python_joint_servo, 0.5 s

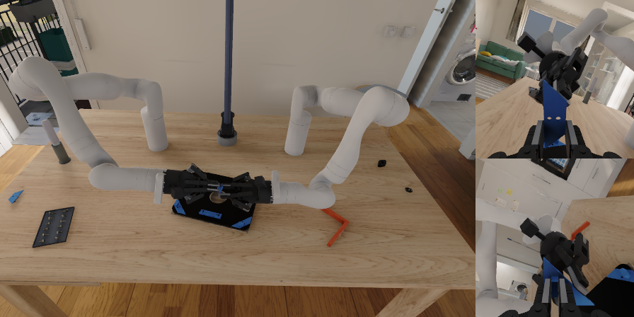R joints -27 64 -42 103 -59 51 81, 502 -34 190, -6 98 -16, 43 -12 -89, 7. L joints -15 68 -23 106 -81 70 148, 493 14 160, 1 -100 0, -94 0 35, 22. Camera 1072 28 783, -77 2 -64, 0 100 4
right.servo_j([-0.476, 1.125, -0.740, 1.792, -1.031, 0.899, 1.417])
right.gripper.move(0.007)
left.servo_j([-0.263, 1.186, -0.409, 1.843, -1.412, 1.218, 2.590])
left.gripper.move(0.022)

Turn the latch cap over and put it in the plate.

right.servo_j([-0.501, 1.104, -0.726, 1.794, -1.008, 0.925, 1.397])
right.gripper.move(0.000)
left.servo_j([-0.289, 1.181, -0.396, 1.846, -1.383, 1.237, 2.582])
left.gripper.move(0.032)
